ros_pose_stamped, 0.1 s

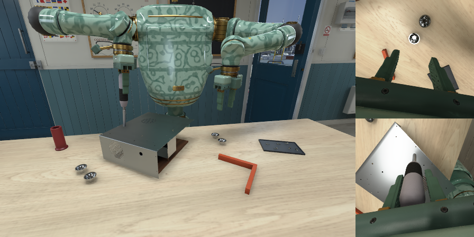R 342 -232 251, 4 -8 -100, -92 -39 0, 36. L 369 158 176, -4 -2 -100, -47 88 0, 54. Base. Camera 981 -118 364, -93 12 -35, 14 99 -1
right_pose: {position: {x: 0.3418, y: -0.2321, z: 0.2508}, orientation: {x: 0.833, y: -0.551, z: 0.039, w: 0.025}}
right_gripper: {position: 0.0361}
left_pose: {position: {x: 0.3690, y: 0.1580, z: 0.1758}, orientation: {x: 0.240, y: -0.971, z: 0.004, w: 0.021}}
left_gripper: {position: 0.0540}
base: {forward: 0.0000, left: 0.0000, turn_left: 0.000}

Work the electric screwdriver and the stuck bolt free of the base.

right_pose: {position: {x: 0.3401, y: -0.2331, z: 0.2504}, orientation: {x: 0.870, y: -0.491, z: 0.041, w: 0.022}}
left_pose: {position: {x: 0.3690, y: 0.1578, z: 0.1759}, orientation: {x: 0.240, y: -0.971, z: 0.003, w: 0.021}}
base: {forward: 0.0000, left: 0.0001, turn_left: 0.000}
